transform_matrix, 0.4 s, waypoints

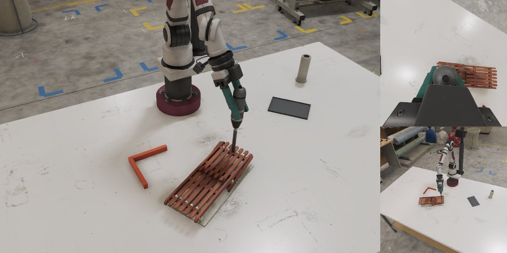R 378 19 206, 42 21 -88, 47 -88 2, 36. Camera 1057 -483 827, -69 35 -63, 45 89 0
matrix: 0.777 0.466 0.423 0.378 0.418 -0.885 0.207 0.019 0.471 0.017 -0.882 0.206; gripper: 0.036

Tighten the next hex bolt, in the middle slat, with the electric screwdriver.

matrix: 0.813 0.468 0.346 0.391 0.418 -0.883 0.212 0.018 0.404 -0.028 -0.914 0.207; gripper: 0.026
